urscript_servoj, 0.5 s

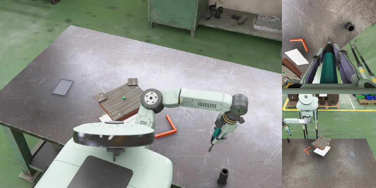R joints -10 119 84 91 62 109 -31, 609 -272 263, 0 25 -97, -80 -59 -15, 27. Torso joints 616. Base. Camera -398 -333 1448, 67 29 -69, 39 -92 -1
servoj([-0.1713, 2.0799, 1.4615, 1.5861, 1.0887, 1.9085, -0.5389])
rq_move(198)
set_torso([0.616])
set_base([0.000, 0.000, 0.0000])

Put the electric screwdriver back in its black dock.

servoj([0.0231, 2.0164, 1.4567, 1.5529, 1.1226, 1.8927, -0.3218])
rq_move(254)
set_base([0.000, 0.000, 0.0001])
